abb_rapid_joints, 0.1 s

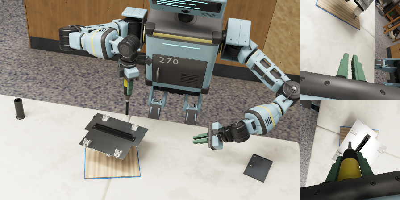R joints 121 46 -80 118 -76 101 -51, 411 -192 333, 0 1 -100, 82 57 1, 35. L joints 78 55 -82 103 -55 50 -51, 410 130 110, -16 -82 -55, -90 -10 42, 9. Torso joints 448. Base. Camera 1718 47 1291, -79 -9 -60, -16 98 7
T_ROB_R: MoveAbsJ [120.9,46.1,-79.7,117.6,-76.3,101.5,-51.4], vmax, fine, tool0;
T_ROB_R: g_MoveTo 35.2;
T_ROB_L: MoveAbsJ [78.4,55.2,-81.8,103.5,-54.8,50.0,-50.8], vmax, fine, tool0;
T_ROB_L: g_MoveTo 9.4;
Set_torso [447.8];
Set_base [0.0,0.0,0.0];

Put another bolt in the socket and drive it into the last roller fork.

T_ROB_R: MoveAbsJ [119.6,53.9,-78.8,119.7,-77.0,102.7,-57.1], vmax, fine, tool0;
T_ROB_R: g_MoveTo 25.3;
T_ROB_L: MoveAbsJ [83.4,58.6,-86.1,103.2,-59.5,57.5,-38.6], vmax, fine, tool0;
T_ROB_L: g_MoveTo 9.7;
Set_base [0.0,-0.2,0.0];
